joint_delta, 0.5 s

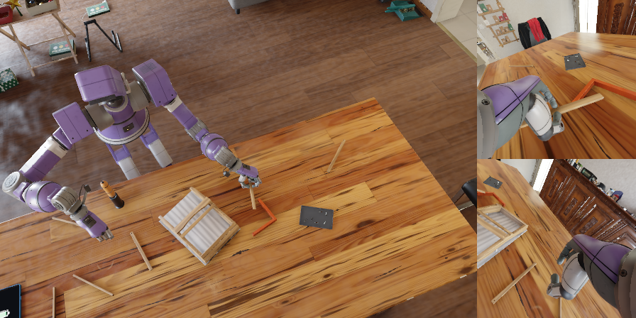R joints 72 74 -31 119 74 -74 23, 483 -300 1023, 0 1 -100, 97 26 0, 14, tips 18 27 107, 17 67 108, 6 44 74, -10 40 66. L joints 43 16 0 100 -9 -84 67, 568 327 822, 29 -16 -95, -47 -88 1, 3, tips 18 -33 107, 18 -58 108, 7 -45 63, -10 -43 56. Torso joints 419. Base. Camera 1285 -105 2397, -47 25 -84, 57 82 -7

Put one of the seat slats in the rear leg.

R500500500500500500500499i500500500m500499500r500501499 L529530462537634472342497t500495498i501506497m500501501r500501501 B500500500
